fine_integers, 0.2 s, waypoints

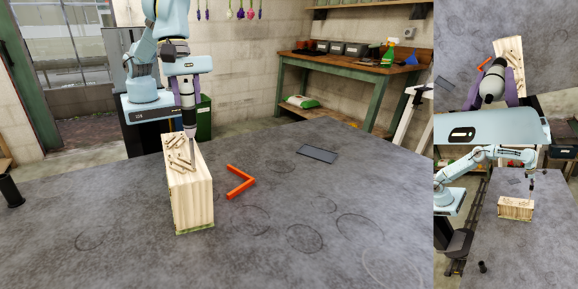R 786 9 366, 27 -3 -96, -12 -99 0, 33. Base. Camera 1273 -111 521, -81 34 -48, 40 92 -2
78637,936,36562,30958,-1797,4222,3278,0,0,0

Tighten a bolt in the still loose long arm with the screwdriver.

78645,938,35964,30945,-1793,4116,2040,-1,3,0
